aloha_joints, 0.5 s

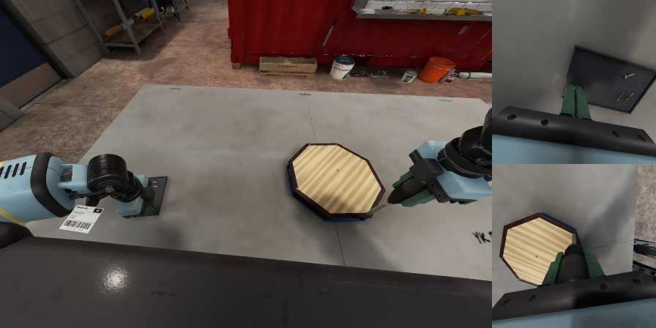R joints 104 76 -72 127 -90 96 -40, 390 -352 186, 1 0 -100, -100 0 -1, 36. L joints 90 73 -90 127 -112 74 158, 359 333 15, 0 0 -100, 98 21 0, 2. Torso joints 404. Base. Head 5 54. Camera 188 6 539, 58 5 -81, 9 -100 0
[1.567, 1.281, -1.573, 2.209, -1.963, 1.296, 2.762, 0.02, 1.823, 1.327, -1.264, 2.219, -1.564, 1.672, -0.693, 0.33, 0.404, 0.000, 0.000, 0.000, 0.086, 0.944]

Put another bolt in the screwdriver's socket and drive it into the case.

[1.566, 1.280, -1.574, 2.208, -1.961, 1.296, 2.760, 0.00, 1.810, 1.326, -1.270, 2.218, -1.577, 1.661, -0.694, 0.00, 0.403, 0.000, 0.000, 0.000, 0.086, 0.943]
